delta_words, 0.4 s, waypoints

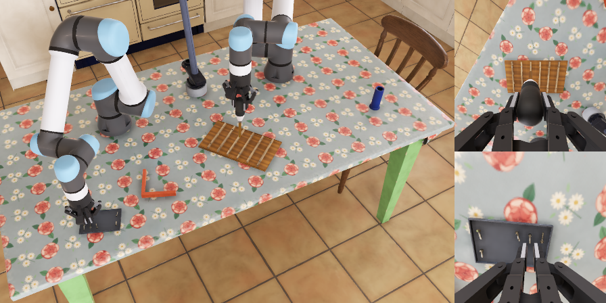R -522 1344 927, 0 100 0, -98 0 -19, 10. L 33 1097 1261, 0 100 -2, -89 1 45, 36. Camera 2151, -1 73 68, 100 1 0

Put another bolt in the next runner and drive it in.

R right 1 down 20 near 1 L up 1 close 9
